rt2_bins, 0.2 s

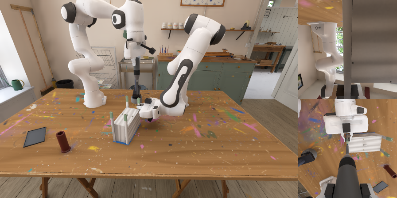R 329 36 421, 0 0 -100, 94 -33 0, 35. L 333 48 144, -27 -96 -9, 96 -27 0, 8. Camera 1107 109 591, -89 0 -45, -1 100 1

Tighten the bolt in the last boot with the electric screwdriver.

0 122 105 137 128 128 128 255 128 128 128 128 128 128 254
